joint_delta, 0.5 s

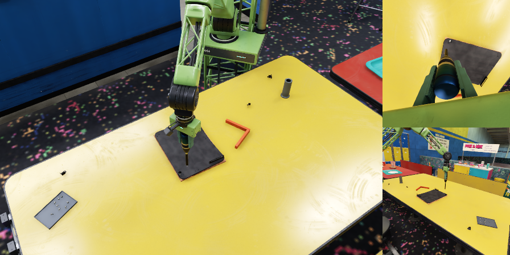R joints -6 44 85 0 49 20, 963 100 974, 3 0 -100, -24 -97 -1, 36. Torso joints 630. Base. Camera 1731 430 1971, -63 -25 -73, -34 94 -3

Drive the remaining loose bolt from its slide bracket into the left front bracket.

R509518477501511703490
